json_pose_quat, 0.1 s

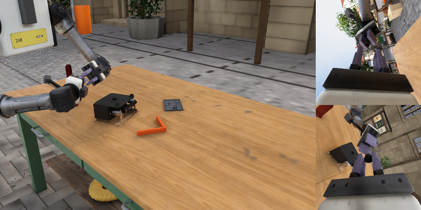R 522 -148 1010, -34 94 1, 25 8 97, 20. L 497 -80 1008, 34 -94 0, 47 17 -86, 30. Base. Camera 1286 -961 1363, -42 82 -39, 89 45 -2
{"right": {"position": [0.522, -0.148, 1.010], "rotation": [0.214, 0.031, -0.704, -0.676], "gripper": 0.020}, "left": {"position": [0.497, -0.080, 1.008], "rotation": [0.301, 0.064, 0.704, -0.640], "gripper": 0.030}, "base": [0.000, 0.000, 0.000]}

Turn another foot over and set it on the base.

{"right": {"position": [0.522, -0.148, 1.011], "gripper": 0.000}, "left": {"position": [0.499, -0.084, 1.009]}}
